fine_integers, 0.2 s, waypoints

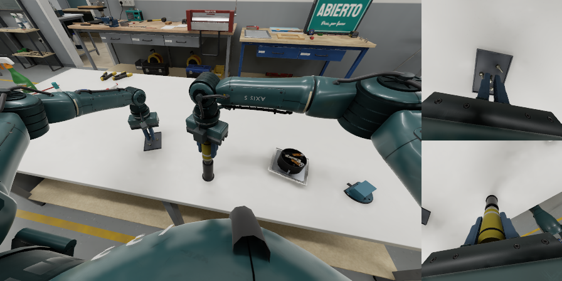R 420 84 153, 0 0 -100, -35 -94 0, 37. L 554 382 34, 0 0 -100, -37 93 0, 10. Base. Camera 109 15 521, 69 13 -71, 18 -98 0
42007,8364,15280,30892,-5546,-64,3678,55407,38196,3354,-5931,30846,-27,980,0,0,0

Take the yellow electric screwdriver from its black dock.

42102,8395,17693,30944,-5570,-35,0,55393,38160,2036,-6099,30860,-25,990,0,-1,0
